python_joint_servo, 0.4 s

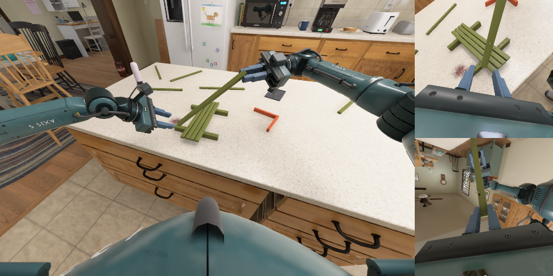R joints 91 35 -90 54 -4 89 68, 541 -113 274, -30 95 -7, -87 -31 -39, 17. L joints 87 61 -91 113 -97 37 -25, 520 143 119, 50 -58 -65, -87 -32 -38, 40. Torso joints 265. Base. Head 0 45. Camera 111 0 436, 71 0 -71, 0 -100 0
right.servo_j([1.583, 0.613, -1.564, 0.950, -0.068, 1.546, 1.194])
right.gripper.move(0.017)
left.servo_j([1.510, 1.062, -1.585, 1.976, -1.689, 0.654, -0.440])
left.gripper.move(0.040)
torso.move(0.265)
base.move(0.000, 0.000, 0.000)
head.move(0.001, 0.784)

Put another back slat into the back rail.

right.servo_j([1.582, 0.613, -1.563, 0.951, -0.066, 1.546, 1.193])
right.gripper.move(0.000)
left.servo_j([1.510, 1.062, -1.585, 1.977, -1.691, 0.654, -0.439])
base.move(0.006, 0.011, -0.080)
head.move(-0.001, 0.784)
